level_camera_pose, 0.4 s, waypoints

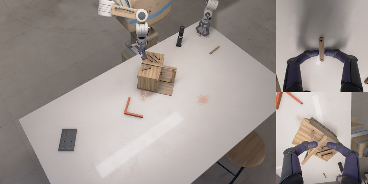R 28 1125 1015, 1 100 0, -34 1 94, 22, tips 0 -19 130, 0 19 131. L 556 1378 1495, 0 100 -1, 78 -1 -63, 13, tips 0 14 130, 0 -15 130. Base. Camera 2135, 0 84 55, 100 0 0
R507781504501600500466501594022t500500500i500500500 L639844624500600499578499437013t500500500i500500500 B500500500

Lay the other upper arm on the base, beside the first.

L639845624501600500577500437006t500498498i500507498 B500501500
